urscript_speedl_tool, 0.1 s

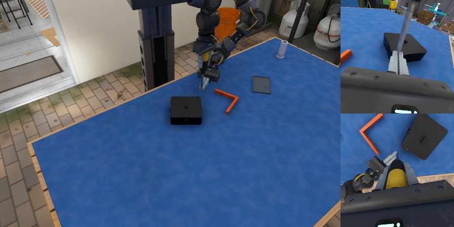R 143 638 981, 0 100 3, -77 2 -63, 36. L 147 792 996, -42 24 -88, -90 -1 43, 2. Base. Camera 873, -1 70 72, 100 2 0

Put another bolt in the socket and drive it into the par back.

speedl(in_tool([0.009, 0.025, 0.014, 0.18, -0.09, 0.04]), a=5) # right
rq_move(255) # right
speedl(in_tool([0.001, -0.001, -0.004, 0.00, 0.00, 0.00]), a=5) # left
rq_move(255) # left
set_base([0.000, 0.000, 0.00])
